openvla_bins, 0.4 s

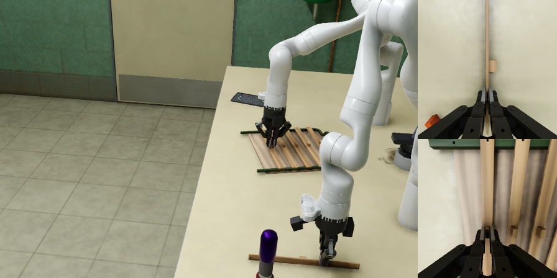R 221 7 1740, -3 87 48, 99 -5 15, 7. L 292 298 1246, -3 88 48, 10 -48 87, 3. Camera 884, 3 -88 -48

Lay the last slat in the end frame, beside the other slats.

128 128 128 128 128 128 77 128 124 127 128 128 128 0
